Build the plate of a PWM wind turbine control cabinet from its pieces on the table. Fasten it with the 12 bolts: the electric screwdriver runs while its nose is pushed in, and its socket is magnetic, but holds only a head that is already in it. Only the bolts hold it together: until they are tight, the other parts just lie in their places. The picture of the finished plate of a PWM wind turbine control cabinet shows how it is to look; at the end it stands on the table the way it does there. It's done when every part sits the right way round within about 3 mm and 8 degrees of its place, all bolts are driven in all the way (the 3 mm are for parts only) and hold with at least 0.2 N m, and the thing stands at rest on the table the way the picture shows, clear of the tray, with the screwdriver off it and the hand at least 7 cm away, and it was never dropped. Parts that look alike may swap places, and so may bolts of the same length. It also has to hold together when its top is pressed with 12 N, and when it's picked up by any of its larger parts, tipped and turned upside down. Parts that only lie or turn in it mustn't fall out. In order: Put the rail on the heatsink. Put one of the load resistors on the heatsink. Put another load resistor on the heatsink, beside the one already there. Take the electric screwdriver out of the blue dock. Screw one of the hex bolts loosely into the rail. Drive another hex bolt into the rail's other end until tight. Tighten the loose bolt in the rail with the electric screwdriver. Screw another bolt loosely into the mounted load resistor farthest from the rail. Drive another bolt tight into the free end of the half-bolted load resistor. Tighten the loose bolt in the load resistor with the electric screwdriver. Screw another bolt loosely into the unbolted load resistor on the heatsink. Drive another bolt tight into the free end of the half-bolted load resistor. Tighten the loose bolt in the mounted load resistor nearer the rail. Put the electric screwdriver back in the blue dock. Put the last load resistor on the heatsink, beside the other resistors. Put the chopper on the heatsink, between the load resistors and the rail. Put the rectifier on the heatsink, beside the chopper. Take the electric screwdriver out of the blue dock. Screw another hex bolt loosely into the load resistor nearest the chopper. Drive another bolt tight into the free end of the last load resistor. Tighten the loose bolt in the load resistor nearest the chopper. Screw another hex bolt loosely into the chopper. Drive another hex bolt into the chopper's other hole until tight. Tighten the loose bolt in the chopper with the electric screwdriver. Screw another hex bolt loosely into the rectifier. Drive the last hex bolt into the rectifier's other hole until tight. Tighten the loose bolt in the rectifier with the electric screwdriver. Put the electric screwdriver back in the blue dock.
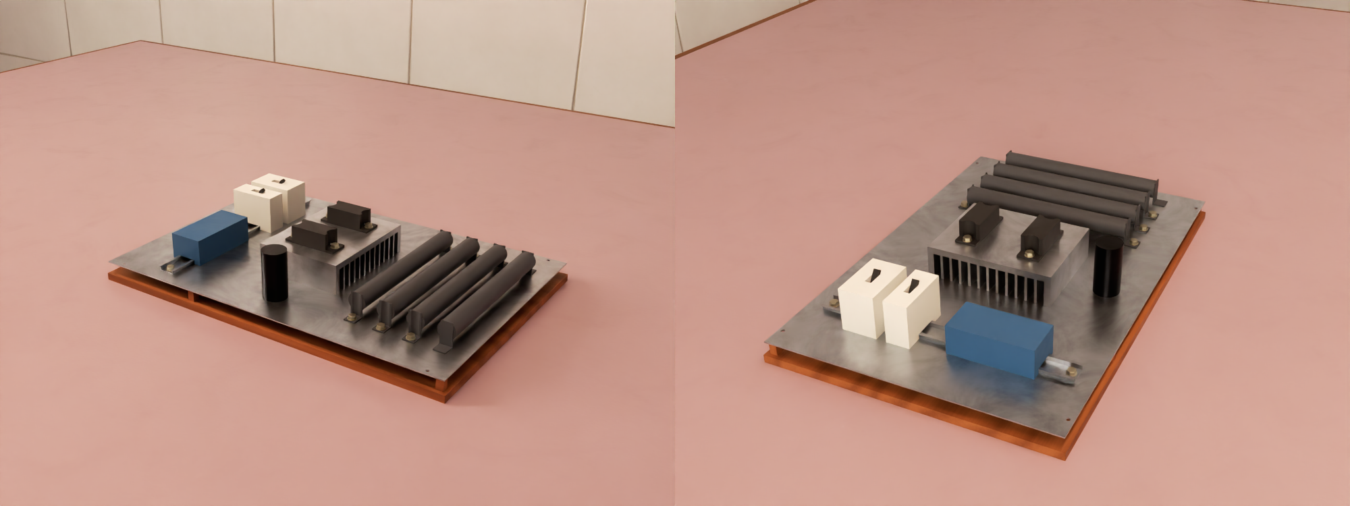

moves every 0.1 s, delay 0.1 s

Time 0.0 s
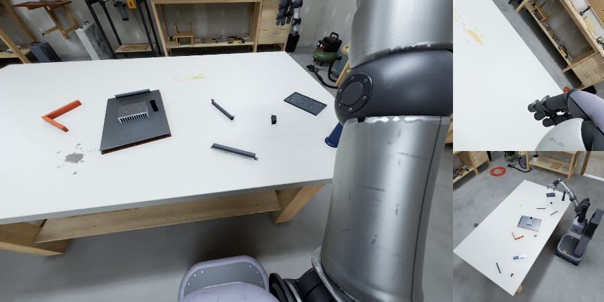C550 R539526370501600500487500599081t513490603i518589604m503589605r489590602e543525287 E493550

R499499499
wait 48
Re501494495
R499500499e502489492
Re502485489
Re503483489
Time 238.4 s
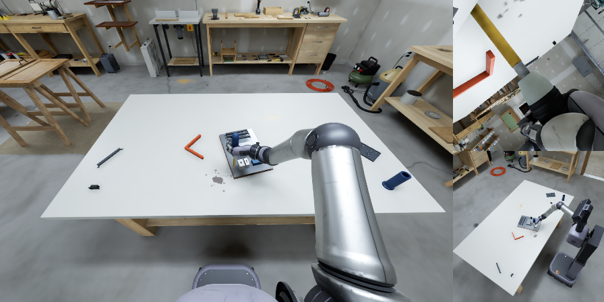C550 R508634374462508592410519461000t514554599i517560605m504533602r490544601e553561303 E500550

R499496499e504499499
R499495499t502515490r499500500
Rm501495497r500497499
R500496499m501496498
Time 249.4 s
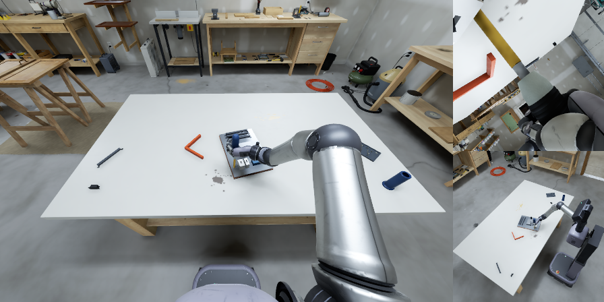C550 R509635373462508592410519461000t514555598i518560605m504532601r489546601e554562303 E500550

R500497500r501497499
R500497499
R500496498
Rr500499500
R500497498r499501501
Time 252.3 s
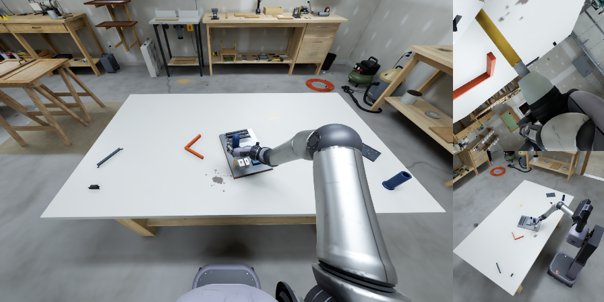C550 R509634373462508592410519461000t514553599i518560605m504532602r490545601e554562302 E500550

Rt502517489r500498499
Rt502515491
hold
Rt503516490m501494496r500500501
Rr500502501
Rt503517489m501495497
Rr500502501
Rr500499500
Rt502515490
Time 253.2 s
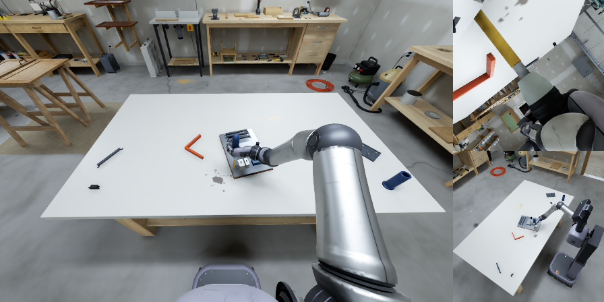C550 R509635373462508592410519461000t514555598i518560605m504532601r490545602e554562303 E500550

Rr500500499
Rr500502500
hold
Rt502514491r500498499
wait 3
R499499500
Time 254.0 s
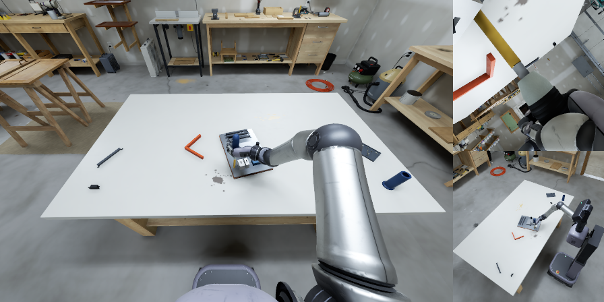C550 R509635373462508592410519461000t514555598i518560605m504532601r490544600e554562303 E500550

R499498500
R499497499
R500497499
R501497499
hold
R501497499
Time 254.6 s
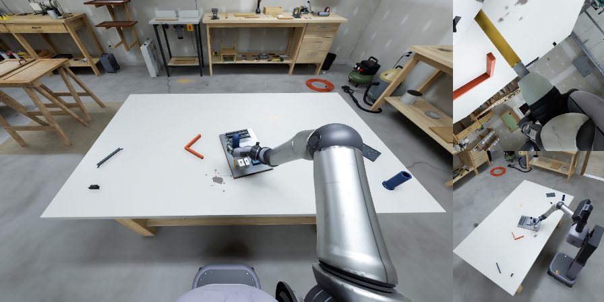C550 R509634373462508592410519461000t514555598i518560605m504532601r490544600e555561302 E500550

hold
hold
R499498499
hold
R498498499
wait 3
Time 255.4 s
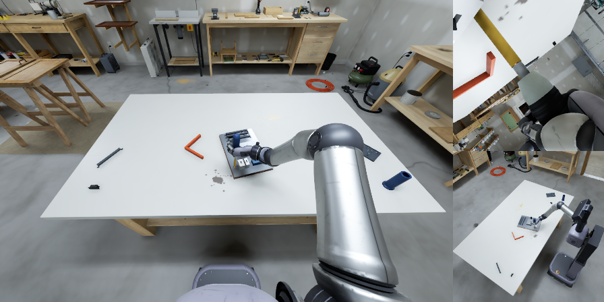C550 R509634373462508592410519461000t514555598i518560605m504532601r490544600e555561302 E500550

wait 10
R499499499
hold
R499500499t502514492
hold
R499501498t502515491
Rt503517489r500500501
hold
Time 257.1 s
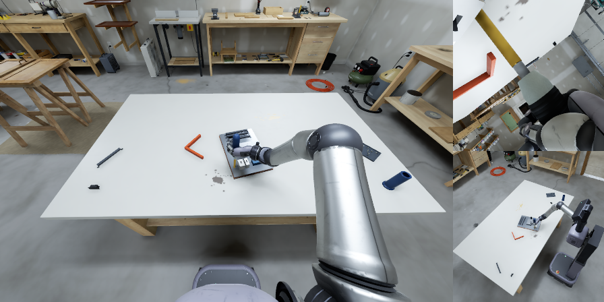C550 R509634373462508592410519461000t514553599i518560605m504532601r490544600e555562302 E500550

Rr500501501
Rt502515490r500502501
Rr500503501
Rt502515491r500501500
Rt502514491
Rr500498499
Rt502516490
Rt502515491
hold
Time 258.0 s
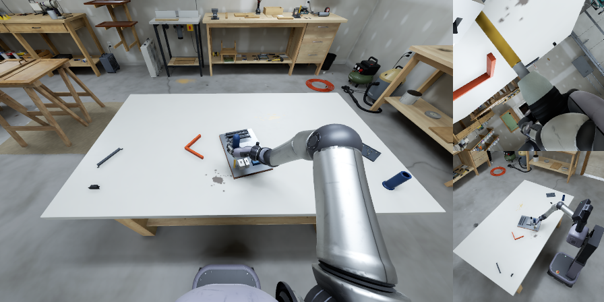C550 R509635373462508592410519461000t514554599i518560605m504532601r490545601e555562302 E500550

Rt503516490r500501500
hold
R499500499
Rr500498499
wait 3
Rr500501501
hold
hold
Rr500501500
hold
hold
Rm501496498r500498500
Rr500498499
Rr500499500
Rm501495497r500503501
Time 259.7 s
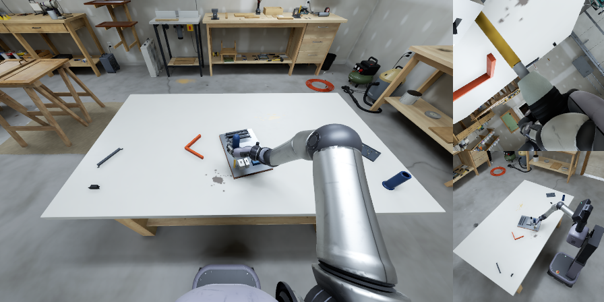C550 R509635373462508592410519461000t514554599i518560605m504533602r490544601e554562303 E500550

Rr500503501
Rr500502501
Rr500498499
R499499500m501496498r500497499
Rr500498499
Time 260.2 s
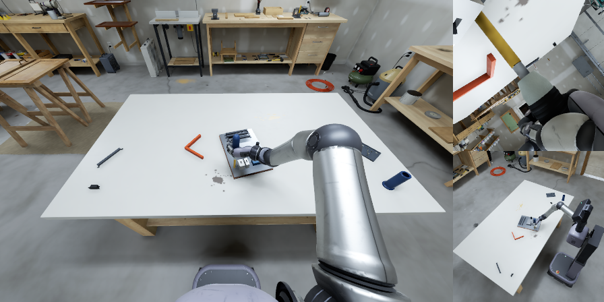C550 R509635373462508592410519461000t514554599i518560605m504532602r490545601e554562303 E500550

Rr500501500
Rt503517489m501495497r500502501
R499500500r500501501
R499501500r500498499
R499502500t502516490r500499499
R499503500
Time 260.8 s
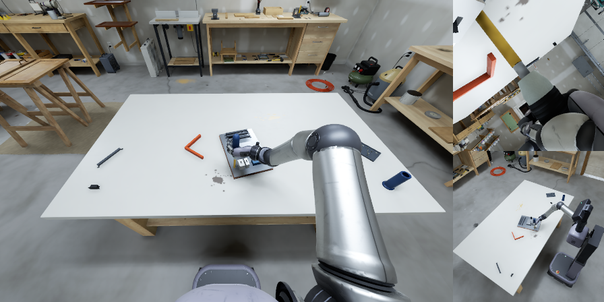C550 R509635373462508592410519461000t514554598i518560605m504532602r490545601e554562303 E500550

R500504500r500501501
Rr500499500
Rt503517489
R500503499r500501500
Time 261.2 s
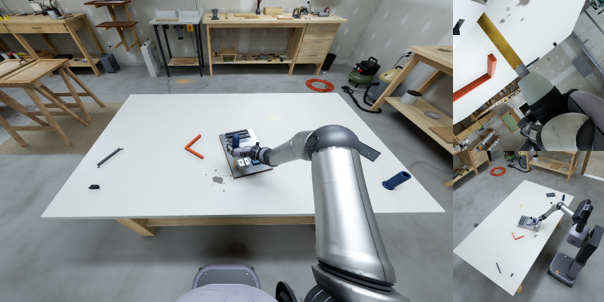C550 R509635374461508592410518461000t514554599i518560605m504532602r490545601e554563303 E500550

Rr500502501
hold
Rr500499500
hold
